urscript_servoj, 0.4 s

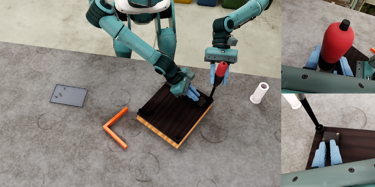R joints 103 -1 -125 67 -46 19 -20, 582 148 836, 31 65 -69, 90 -43 0, 11. L joints 84 55 -78 110 -135 56 53, 607 205 970, 84 -18 -51, -21 -98 0, 34. Torso joints 272. Base. Camera 1181 -144 1830, -54 6 -84, 10 100 0
servoj([1.7904, -0.0138, -2.1880, 1.1715, -0.8065, 0.3246, -0.3523]) # right
rq_move(229) # right
servoj([1.4715, 0.9600, -1.3534, 1.9214, -2.3647, 0.9727, 0.9315]) # left
rq_move(176) # left
set_torso([0.272])
set_base([0.000, 0.000, 0.0000])

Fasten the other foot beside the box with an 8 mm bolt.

servoj([1.7694, -0.0184, -2.1898, 1.1592, -0.8116, 0.3163, -0.3596]) # right
servoj([1.4497, 0.9607, -1.3574, 1.9219, -2.3885, 0.9597, 0.9429]) # left
rq_move(232) # left
set_base([0.000, 0.000, 0.0001])
